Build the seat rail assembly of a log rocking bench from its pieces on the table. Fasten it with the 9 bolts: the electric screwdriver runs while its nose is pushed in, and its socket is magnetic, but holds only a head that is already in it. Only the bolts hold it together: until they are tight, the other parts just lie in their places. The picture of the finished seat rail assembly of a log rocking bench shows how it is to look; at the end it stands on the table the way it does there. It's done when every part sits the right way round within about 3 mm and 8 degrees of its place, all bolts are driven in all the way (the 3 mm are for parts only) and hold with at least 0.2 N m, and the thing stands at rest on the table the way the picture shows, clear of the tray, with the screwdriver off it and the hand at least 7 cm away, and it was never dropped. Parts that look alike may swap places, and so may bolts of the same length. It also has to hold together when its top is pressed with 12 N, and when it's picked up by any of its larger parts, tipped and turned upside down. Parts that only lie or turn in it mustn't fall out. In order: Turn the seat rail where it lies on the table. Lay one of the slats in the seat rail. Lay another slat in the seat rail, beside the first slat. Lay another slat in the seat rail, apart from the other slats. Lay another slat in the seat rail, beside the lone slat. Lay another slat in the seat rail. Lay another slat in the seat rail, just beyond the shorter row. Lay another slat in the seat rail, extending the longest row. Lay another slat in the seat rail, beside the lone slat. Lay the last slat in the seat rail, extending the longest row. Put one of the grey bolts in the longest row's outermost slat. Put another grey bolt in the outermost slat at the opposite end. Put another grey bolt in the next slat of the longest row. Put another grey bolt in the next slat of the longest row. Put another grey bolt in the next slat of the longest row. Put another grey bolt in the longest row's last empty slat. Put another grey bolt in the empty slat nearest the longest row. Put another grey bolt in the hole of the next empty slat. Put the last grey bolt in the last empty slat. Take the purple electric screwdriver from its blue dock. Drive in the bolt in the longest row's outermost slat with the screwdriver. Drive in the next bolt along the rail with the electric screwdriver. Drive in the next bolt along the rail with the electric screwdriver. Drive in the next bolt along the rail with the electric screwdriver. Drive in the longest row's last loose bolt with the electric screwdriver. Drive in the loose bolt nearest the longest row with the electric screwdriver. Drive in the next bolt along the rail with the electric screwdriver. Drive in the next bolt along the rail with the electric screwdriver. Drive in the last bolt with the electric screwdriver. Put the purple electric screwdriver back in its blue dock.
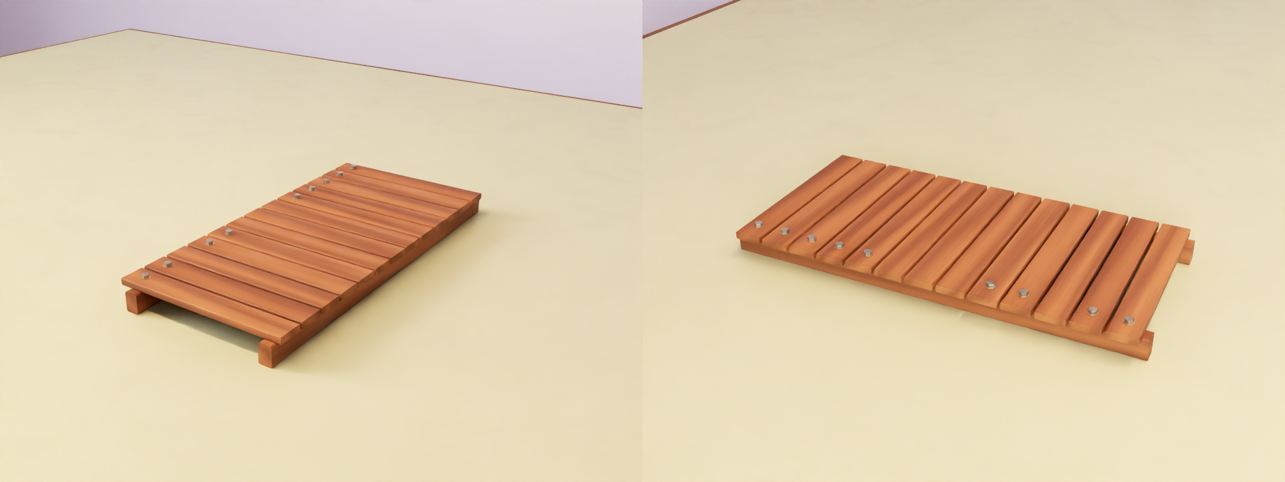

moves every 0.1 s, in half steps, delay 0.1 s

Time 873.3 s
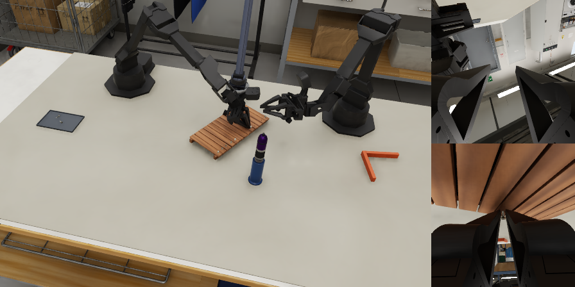C544 R537717499561578486519502598006 L539675475401499487513475404035

hold
hold
hold
hold
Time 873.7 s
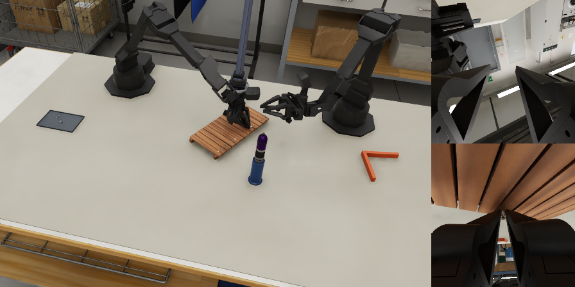C544 R537717499561578486519502598006 L539675475401499487513475404035

hold
hold
hold
hold
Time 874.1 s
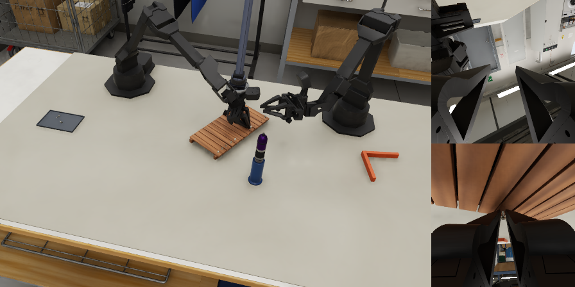C544 R537717499561578486519502598006 L539675475401499487513475404035

hold
hold
hold
hold
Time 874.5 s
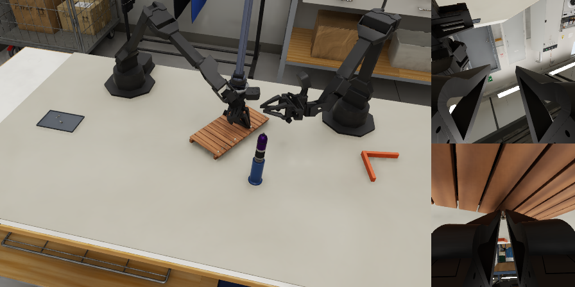C544 R537717499561578486519502598006 L539675475401499487513475404035

hold
hold
hold
hold
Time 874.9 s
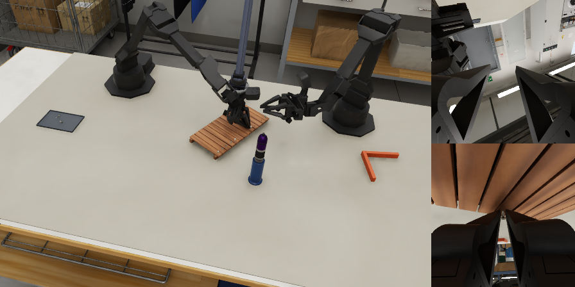C544 R537717499561578486519502598006 L539675475401499487513475404035

hold
R502488496
R503482494498500498514
R503480494498500498507
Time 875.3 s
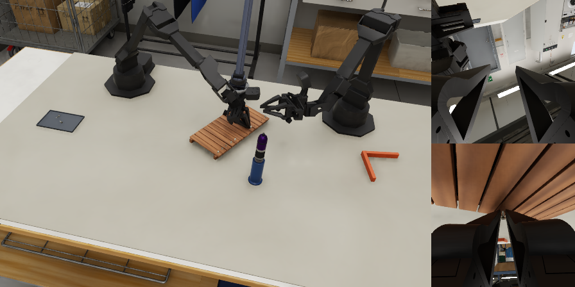C544 R537717499561578486519502598006 L539675475401499487513475404035

hold
R503466490495500494500
R507444487495500492500
R509428487495500490500
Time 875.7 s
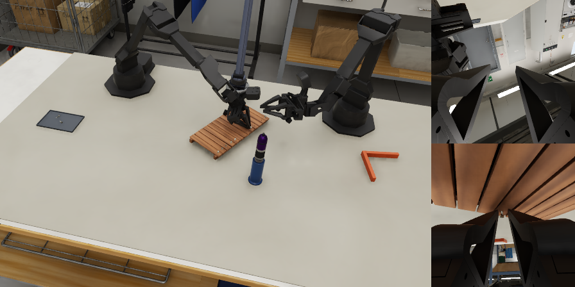C544 R537717499560579486519503598013 L539675475401499487513475404035

R507416487
R495410488495502492500
R477416494498502496500
R451422495500504502500
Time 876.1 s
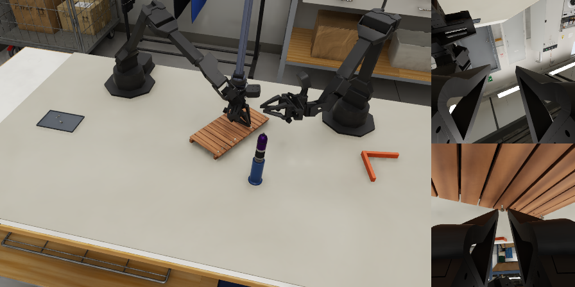C544 R536712499560579487519502598013 L539675475401499487513475404035

R425432496503506508500
R401440494505508514500
R385446494506510516503
R375452495506510517500
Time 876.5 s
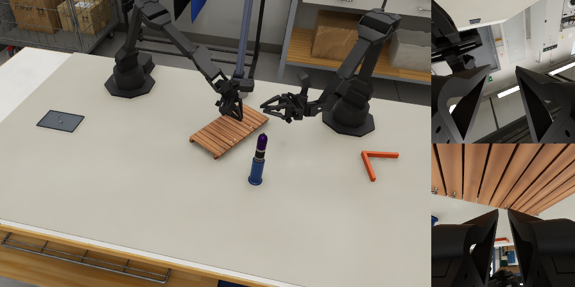C544 R524707500554584489522499598013 L539675475401499487513475404035

R367456498508510517495
R367458502508508519500
R370460505508510519500
R372462505508510519500
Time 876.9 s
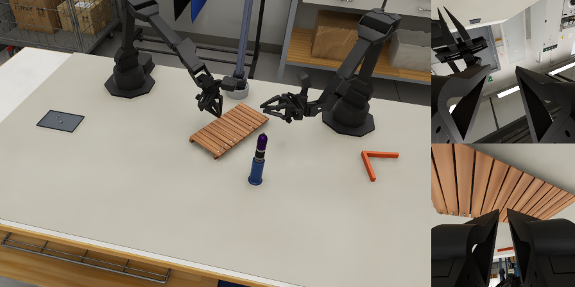C544 R503704500542590492527496596011 L539675475401499487513475404035

R372464503508510519500
R371466499508508519500
R371468499508508519500
R373472499508508519500
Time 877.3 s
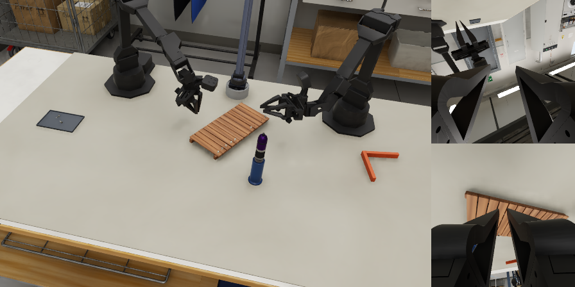C544 R483702500530595496533493594011 L539675475401499487513475404035

R373476501508508521500
R374480503506510521500
R374482503506510521500
R372486503506510521500
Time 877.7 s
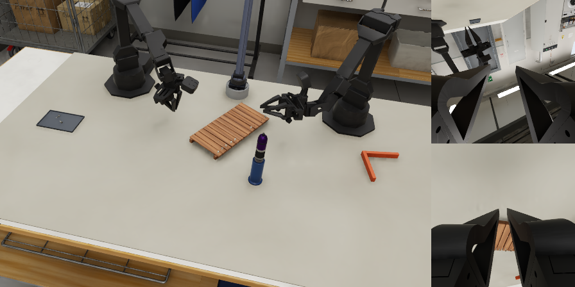C544 R465701501519598501538491592011 L539675475401499487513475404035

R367490502508510521500
R365494500508510523500
R363498500508510523500
R366502504510510523500
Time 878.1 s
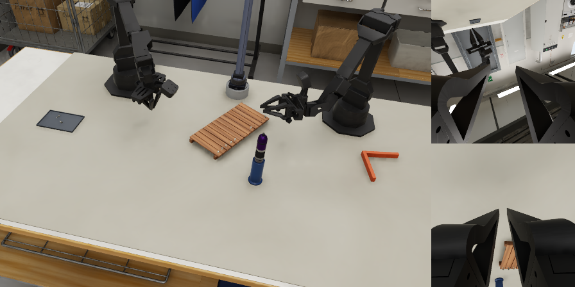C544 R441701501505600508544491589011 L539675475401499487513475404035

R366506508512510523500
R368508510512510523500
R368508508511510525500
R372510505511510525500
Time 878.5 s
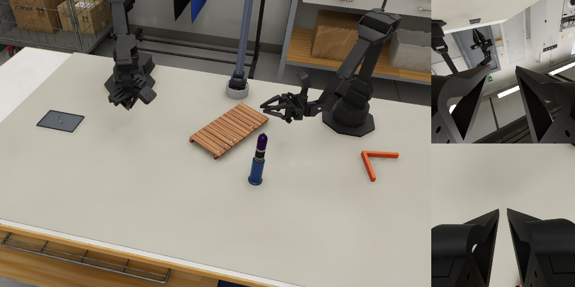C544 R420703502493599515550491586011 L539675475401499487513475404035

R374510503511510525500
R373510499510510523500
R369512494510510523500
R364514492509510525500
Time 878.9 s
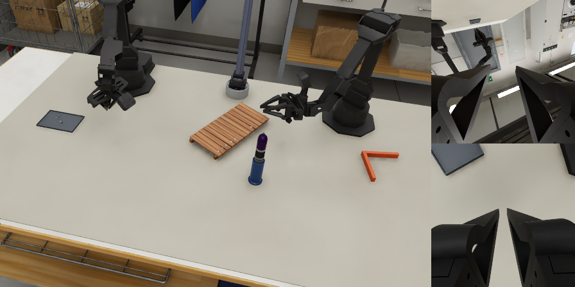C544 R400706503481596522556492582011 L539675475401499487513475404035

R363514496509510525500
R365514498509510525500
R367516496509508525500
R371520495508508523500
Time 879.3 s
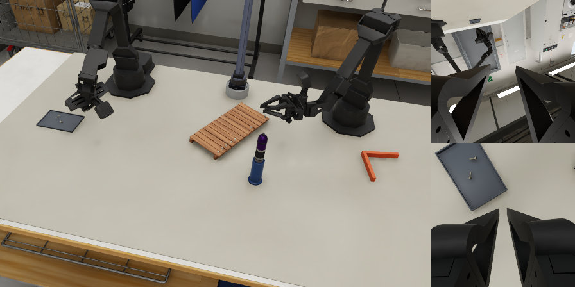C544 R378709503470591530562494578011 L539675475401499487513475404035

R379524496508508521500
R397528499506508519500
R419530498504506516500
R447528497501502510500
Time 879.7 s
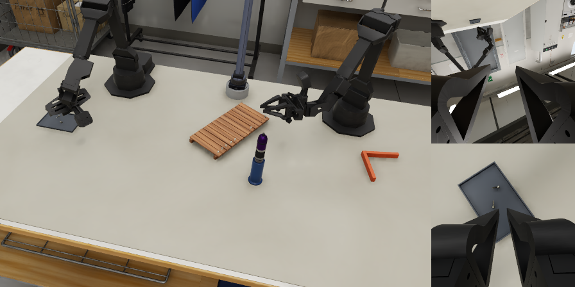C544 R360715504462585537566497575011 L539675475401499487513475404035

R470524499501500506500
R484514498500500504500
hold
R496500498
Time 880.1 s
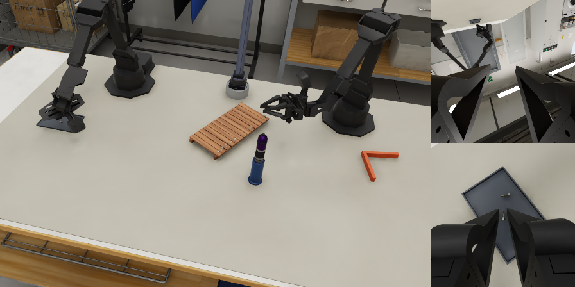C544 R356719505460583539567497574011 L539675475401499487513475404035

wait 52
R496494496
hold
hold
hold
hold
hold
hold
hold
R498498496
R497502494
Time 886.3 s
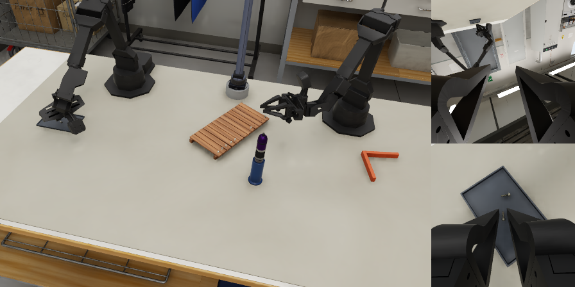C544 R356719505460583539567497574011 L539675475401499487513475404035

R499508494
R499512494
R499512494
R500512496
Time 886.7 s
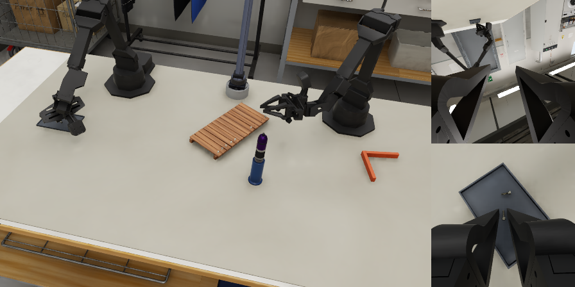C544 R356721505460583539568497574011 L539675475401499487513475404035

R500510496
R500508498
R500506498500498500500
R500506500
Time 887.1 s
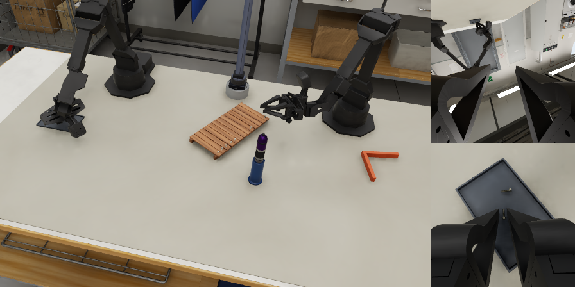C544 R356723505460583539567497574011 L539675475401499487513475404035

R500504500502500500500
hold
hold
R498500498500500500500
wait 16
R498500498500500500489
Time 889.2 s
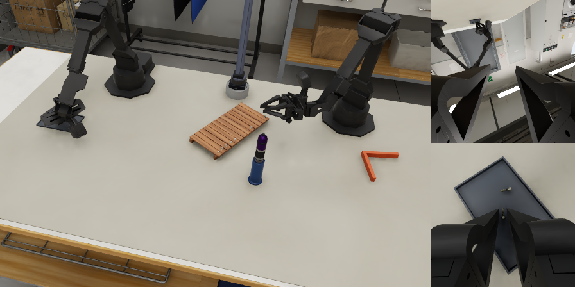C544 R356724505460583540567497574011 L539675475401499487513475404035

hold
hold
hold
hold
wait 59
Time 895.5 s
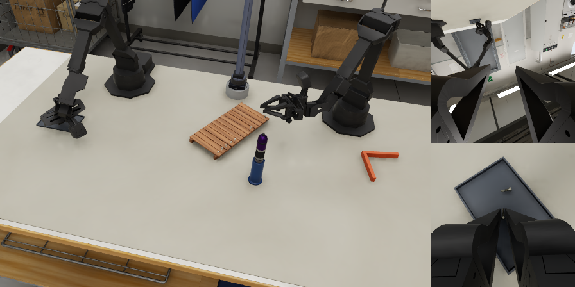C544 R356724505460583540567497574006 L539675475401499487513475404035

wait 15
R498494496498500500500
R497478492494500503500
R497462488492498503500
R501446486494496503500
R507438487494492501500
R519440490498484498500
R533446491500476496500
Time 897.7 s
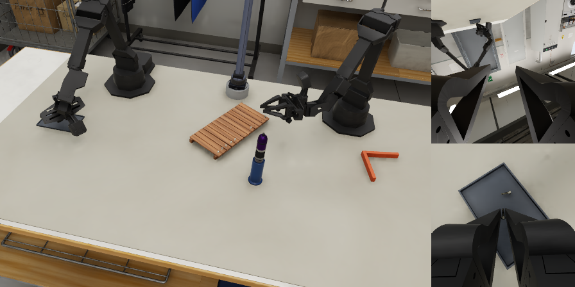C544 R356720505460583540566496575006 L539675475401499487513475404035

R548456493503466494500
R558466494503460492500
R560470494505454489500
R560474494505454489500
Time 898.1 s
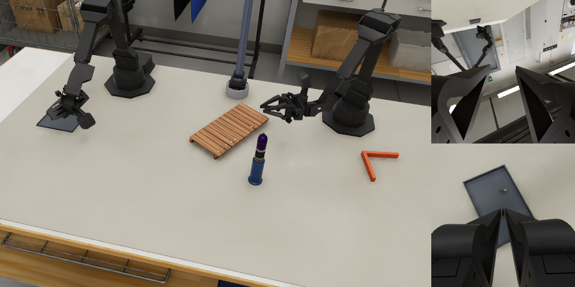C544 R364715504457583535549490586006 L539675475401499487513475404035

R560474494505454489500
R560476494505454491500
R560476496505454491500
R558476498505454491500
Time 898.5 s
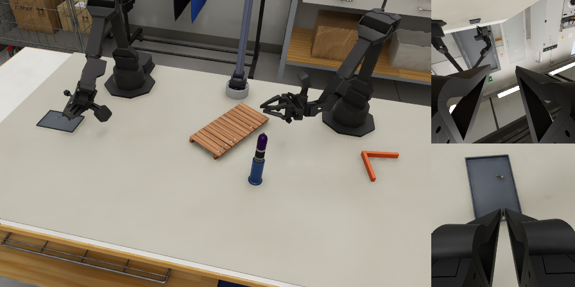C544 R373713504454584528524481595006 L539675475401499487513475404035

R558476498507454491500
R558476500507454493500
R560476500507454493500
R560476500507454493500
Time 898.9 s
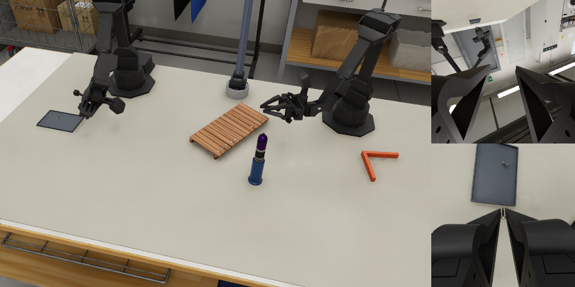C544 R383711504452585522497474596006 L539675475401499487513475404035

R558476500509452493500
R558476500509454493500
R560476500509454493500
R560478500508454495500
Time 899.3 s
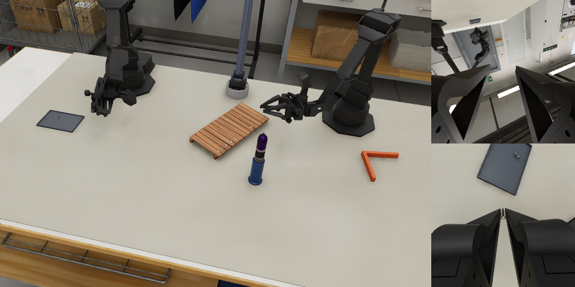C544 R392709504450586515471468590006 L539675475401499487513475404035

R560480498508454495500
R558482498508454495500
R556482500510454495500
R554480500510454497500
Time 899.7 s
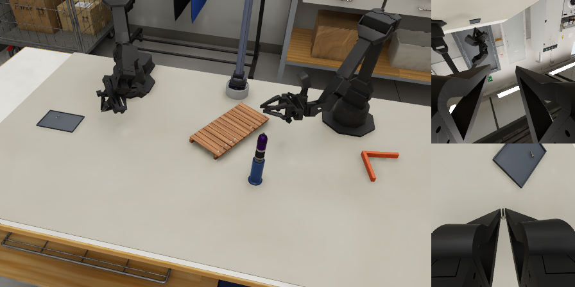C544 R402708504450586507447463576006 L539675475401499487513475404035

R556476498508452497500
R558474496508452497500
R560474496508452497500
R562478496508454497500
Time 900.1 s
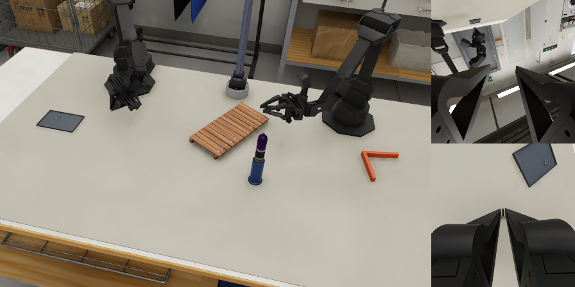C544 R411706504450587500428458556006 L539675475401499487513475404035

R564482493508454497500
R564484493510454499500
R564484495510454499500
R564484497510454501500
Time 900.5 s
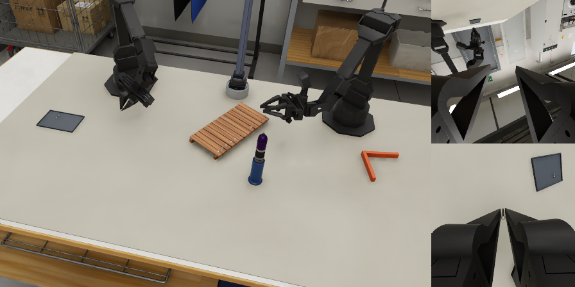C544 R420705505451587494416455531006 L539675475401499487513475404035

R564486497510454501500
R564486497510454501500
R562486496510454501500
R562486496508454501500
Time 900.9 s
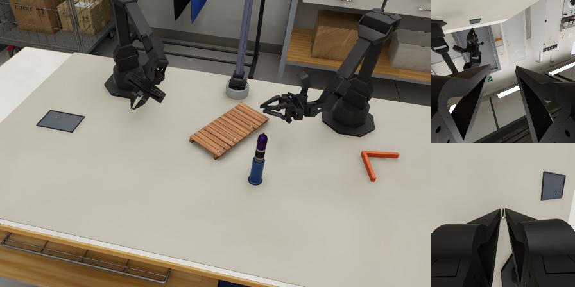C544 R430704505453587487412453505006 L539675475401499487513475404035

R562488494508452501500
R562488494508452503500
R563488491506452503500
R565486491506452503500
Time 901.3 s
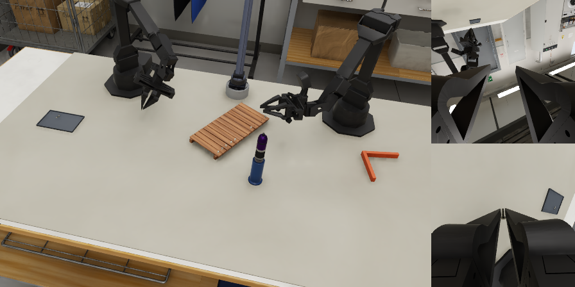C544 R439703505455587481415452478006 L539675475401499487513475404035

R566486493506452503500
R566488493506452503500
R566490495506452503500
R566492495506452503500
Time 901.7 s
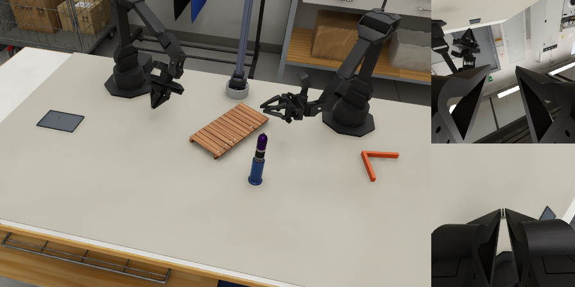C544 R448702505458587474427451453006 L539675475401499487513475404035

R564492493506452503500
R564490493507452505500
R566490493505452506500
R570488493505452506500
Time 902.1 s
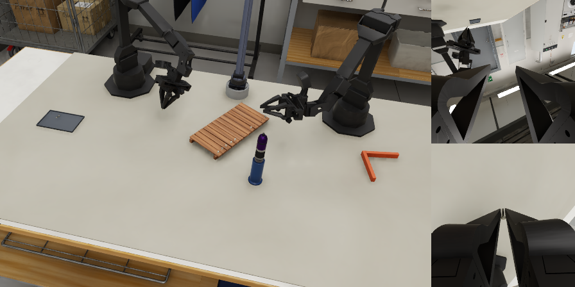C544 R457702505462587469444452432006 L539675475401499487513475404035

R572490493505452506500
R570490493505452506500
R568492493503454506500
R566492495503454506500
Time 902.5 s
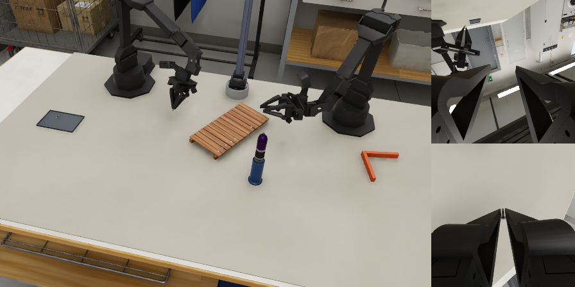C544 R467702505467587464467454418006 L539675475401499487513475404035

R566492493503452508500
R566492493503452508500
R565492491503452508500
R568492493501452508500
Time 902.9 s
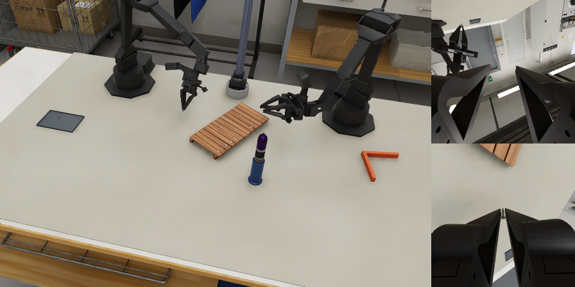C544 R476702505472587459493456411006 L539675475401499487513475404035

R568490497501452508500
R568490501501452508500
R568488499501452508500
R566490497501454508500
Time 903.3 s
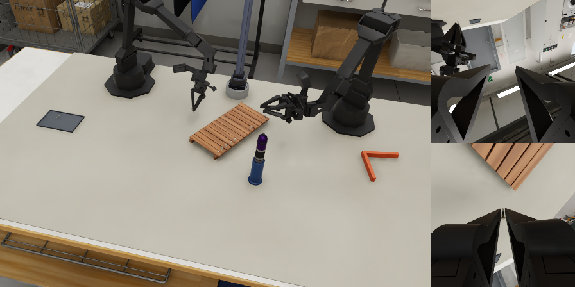C544 R485703505478586455521459411006 L539675475401499487513475404035

R566492495499454508500
R566492495499454508500
R568492495499452508500
R568490495497452510500
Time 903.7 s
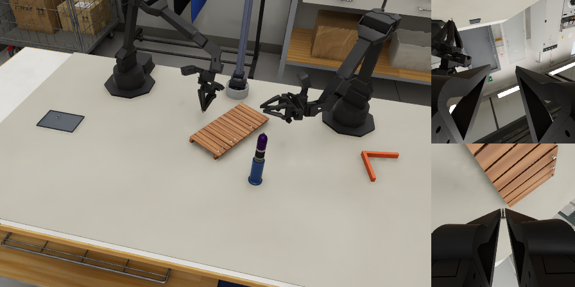C544 R494703505484586451546463419006 L539675475401499487513475404035

R568490495497452510500
R568488497497454510500
R570488497497454508500
R570488499497454508500
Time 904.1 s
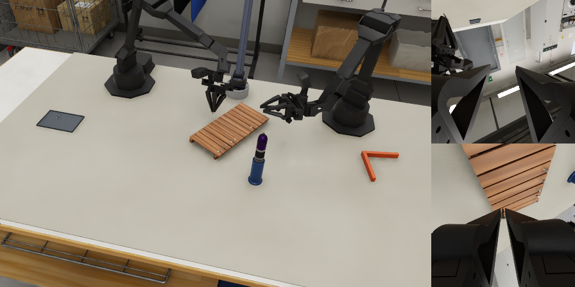C544 R503704505491585449569468435006 L539675475401499487513475404035

R570490499495452509500
R570492499495452511500
R570492499495452511500
R570490499493454509500
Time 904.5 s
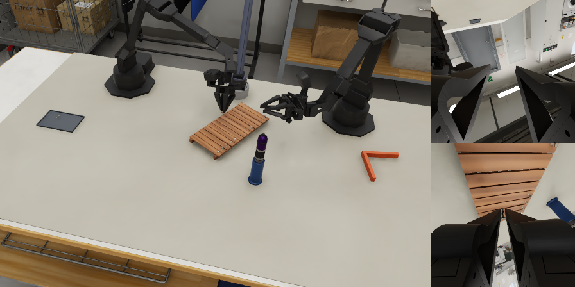C544 R512705505497585447584473453006 L539675475401499487513475404035

R570490499493454509500
R572490499493454509500
R572490499493454511500
R572490501493454509500
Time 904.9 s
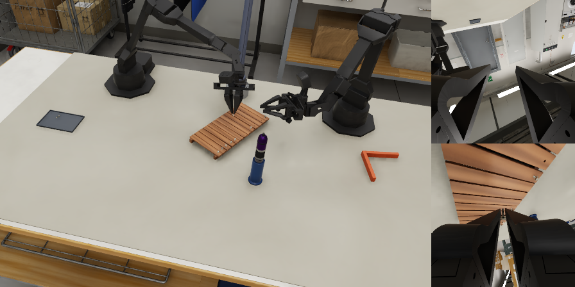C544 R523706505505583445596482481006 L539675475401499487513475404035

R570490501493454509500
R563490504493460507500
R544488501494474503500
hold
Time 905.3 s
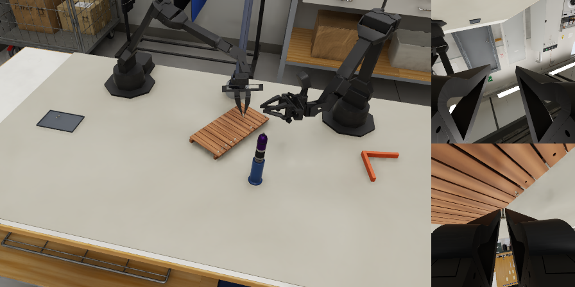C544 R532707505512583445599490506006 L539675475401499487513475404035

hold
hold
R512482499
R516484498498494496500
R530486499496482500500
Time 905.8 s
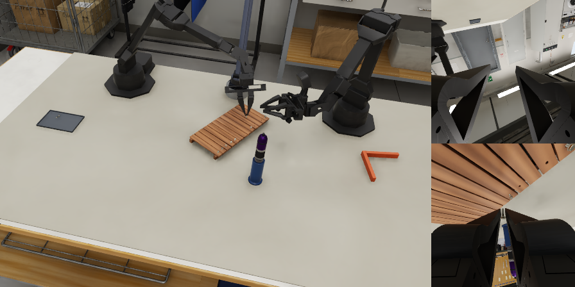C544 R533707505513582445599490509006 L539675475401499487513475404035

R544488497492468505500
R554492498491462507500
R554496498490464505500
R548502501492472503500
